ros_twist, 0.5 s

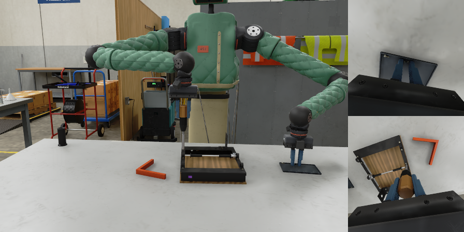R 750 -116 237, -2 0 -100, 0 -100 0, 31. L 666 371 15, 0 0 -100, 8 100 0, 17. Camera 1870 -37 475, -97 -10 -21, -10 99 0

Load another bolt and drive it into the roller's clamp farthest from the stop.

right_twist: {linear: {x: 0.000, y: 0.000, z: 0.000}, angular: {x: 0.00, y: 0.00, z: 0.00}}
right_gripper: {position: 0.021}
left_twist: {linear: {x: 0.000, y: -0.001, z: 0.004}, angular: {x: -0.01, y: 0.00, z: 0.00}}
left_gripper: {position: 0.011}
